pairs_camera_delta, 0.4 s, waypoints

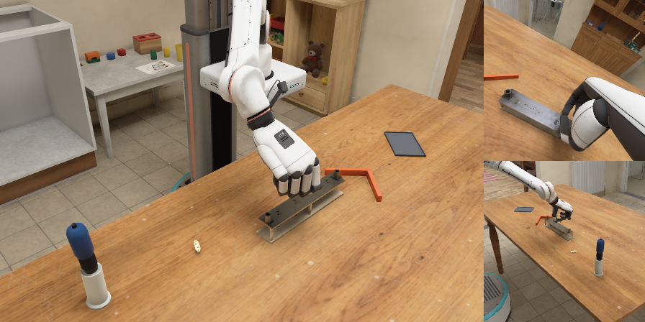R 131 73 1044, 10 75 65, 68 43 -60, 0, tips 25 56 154, 27 76 157, 9 63 97, -15 58 87, -31 57 78. Base. Camera 717, 1 -84 -55

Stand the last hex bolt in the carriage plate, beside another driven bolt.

position x=-8 y=+20 z=+4 rotation rx=-1.9 ry=-0.4 rz=-0.1 thumb thumb_x=+0 thumb_y=+2 thumb_z=-1 index index_x=+0 index_y=-1 index_z=-1 middle middle_x=+0 middle_y=+0 middle_z=+0 ring ring_x=+0 ring_y=+0 ring_z=+0 little little_x=+0 little_y=+0 little_z=+0 | base forward=+0 left=+0 turn_left=+0.0
